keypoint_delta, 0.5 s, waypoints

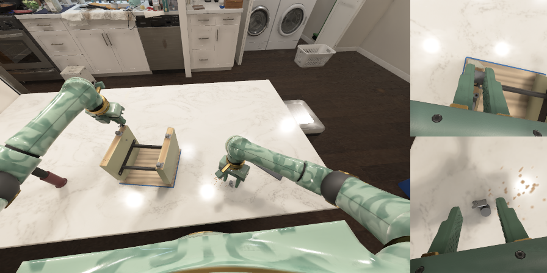R 114 626 232, 1 98 -22, -82 13 55, 45. L -364 460 436, 2 94 34, 100 0 -6, 12. Base. Camera 679, 0 79 61, 100 0 0

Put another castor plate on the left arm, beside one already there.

R500500500500500500500500501 L499514501487499500512499498 B500499500
